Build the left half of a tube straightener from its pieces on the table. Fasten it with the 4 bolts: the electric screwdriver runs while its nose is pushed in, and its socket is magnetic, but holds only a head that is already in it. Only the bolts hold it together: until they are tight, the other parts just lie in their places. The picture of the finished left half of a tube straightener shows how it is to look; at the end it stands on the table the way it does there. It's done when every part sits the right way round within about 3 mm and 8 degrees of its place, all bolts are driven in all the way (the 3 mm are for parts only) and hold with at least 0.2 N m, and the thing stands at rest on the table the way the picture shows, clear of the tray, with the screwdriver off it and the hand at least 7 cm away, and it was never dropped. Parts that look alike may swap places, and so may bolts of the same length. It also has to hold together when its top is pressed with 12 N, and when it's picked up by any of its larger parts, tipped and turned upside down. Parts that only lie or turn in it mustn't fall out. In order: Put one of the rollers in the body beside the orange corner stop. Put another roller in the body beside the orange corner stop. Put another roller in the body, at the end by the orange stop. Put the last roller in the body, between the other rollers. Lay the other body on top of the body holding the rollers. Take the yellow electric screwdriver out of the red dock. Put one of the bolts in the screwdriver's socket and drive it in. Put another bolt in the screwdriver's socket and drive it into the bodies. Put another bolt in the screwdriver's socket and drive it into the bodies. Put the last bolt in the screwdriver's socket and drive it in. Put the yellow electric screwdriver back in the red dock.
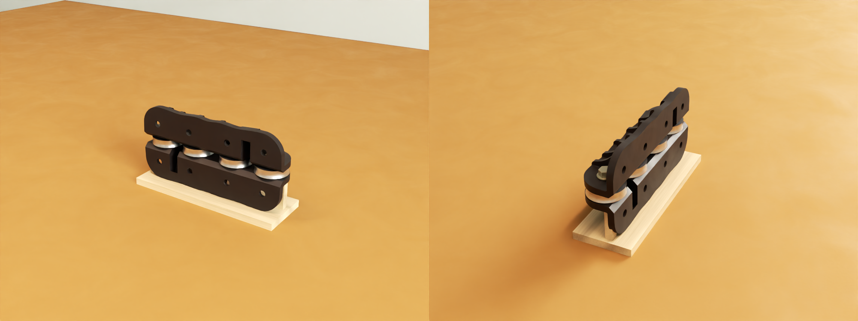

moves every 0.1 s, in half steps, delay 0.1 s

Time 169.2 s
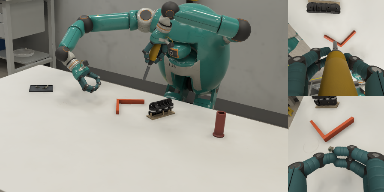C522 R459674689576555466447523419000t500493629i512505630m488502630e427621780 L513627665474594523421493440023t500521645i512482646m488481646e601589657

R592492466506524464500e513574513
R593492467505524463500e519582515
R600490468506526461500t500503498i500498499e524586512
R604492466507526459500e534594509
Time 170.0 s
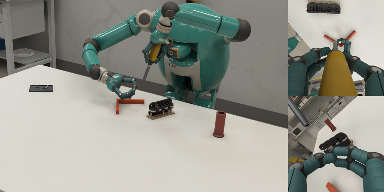C522 R501670675579514440446562443000t500493629i512504630m488502630e439654782 L513627665474594523421493440023t500521645i512482646m488481646e601589657

R540500489501510486500
R521500494502506491500
hold
hold
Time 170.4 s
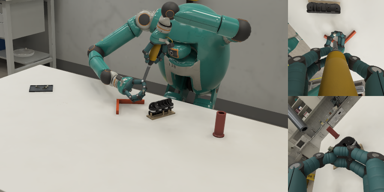C522 R508670672576507435449568448000t500493629i512504630m488502630e442658781 L513627665474594523421493440023t500521645i512482646m488481646e601589657

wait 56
Ri500498500
L499502504497502497500
L496508512489504494500
L488516524479506488500
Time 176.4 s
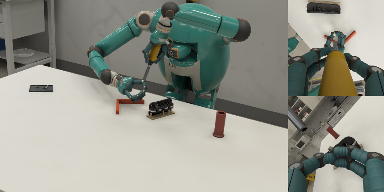C522 R508670672576507435449568448000t500493629i512504631m488502630e441658781 L513628666477595520419492441023t500521645i512482646m488481646e600589658

L484520533470508486500
L482524535469508485500
L485522529474508487500
L489516517485506490500
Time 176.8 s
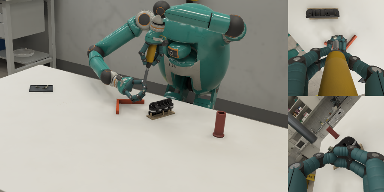C522 R508670672576507435449568448000t500493629i512504631m488502630e442658781 L510633672486599502416490447023t500521645i512482646m488481646e591585661

L495512506
L499508502
L500504500
L500500500
